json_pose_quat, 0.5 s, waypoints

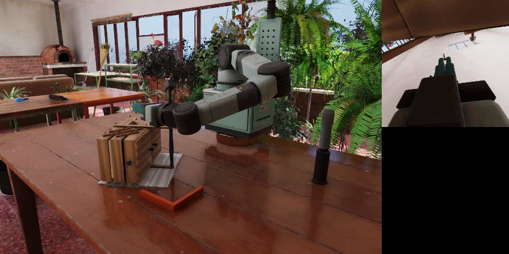R 506 -66 985, 4 -100 2, 100 5 6, 6. Camera 1039 683 1165, -70 -66 -27, -69 73 -1
{"arm": {"position": [0.506, -0.066, 0.985], "rotation": [0.531, 0.498, 0.490, -0.479], "gripper": 0.006}}

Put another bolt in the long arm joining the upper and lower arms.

{"arm": {"position": [0.514, -0.036, 0.948], "rotation": [0.540, 0.473, 0.487, -0.497], "gripper": 0.000}}
